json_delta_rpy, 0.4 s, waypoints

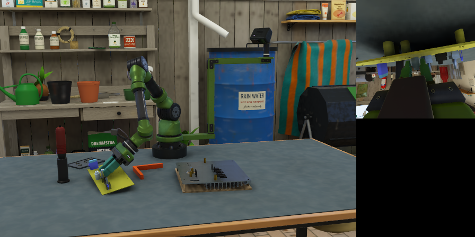R 356 -318 48, 11 -76 -64, 96 24 -11, 25. Camera 1863 -316 510, -97 19 -17, 19 98 -1

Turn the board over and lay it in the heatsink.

{"arm": {"position": {"x": 0.0, "y": 0.2, "z": 0.2}, "rotation": {"roll": -0.1, "pitch": 0.0, "yaw": -0.1}, "grip": 0.00}}
